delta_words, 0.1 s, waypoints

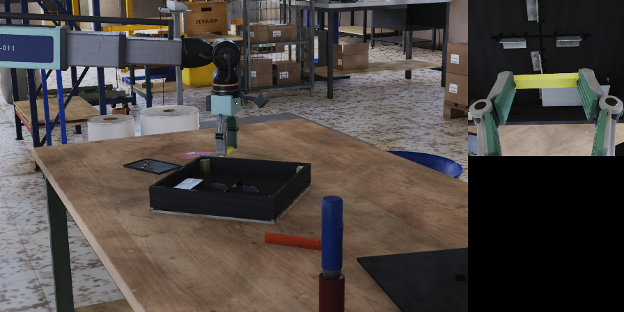R -28 450 1856, 0 100 0, -34 0 -94, 63. Base. Camera 583, -1 25 97, 100 2 0

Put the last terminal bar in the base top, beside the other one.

R right 32 down 14 near 47 ccw 1 close 10 B500500500
